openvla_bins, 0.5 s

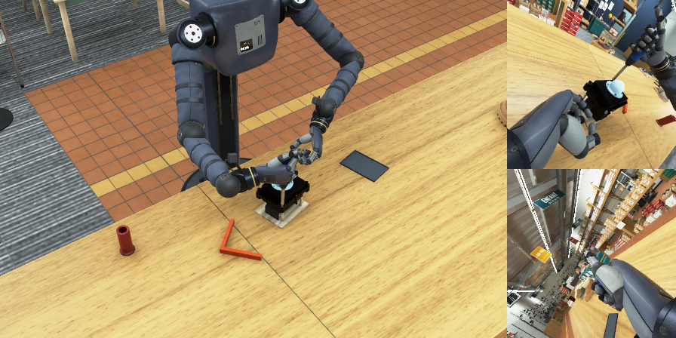R 122 -55 1726, 59 -66 47, 80 35 -49, 0, tips 68 94 79, 22 36 74, 5 29 64, -11 27 64, -28 40 74. L 135 -35 1990, -83 55 1, -47 -71 52, 3, tips 18 -34 106, 18 -61 108, 6 -43 74, -10 -40 66, -22 -39 59. Base. Camera 1415, -1 -74 -67

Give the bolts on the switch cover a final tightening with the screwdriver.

127 131 130 128 128 128 0 128 128 128 128 128 128 128 128 128 128 128 128 128 128 128 128 128 128 128 128 128 8 128 128 128 128 128 128 128 128 128 128 128 128 128 128 128 128 128 128
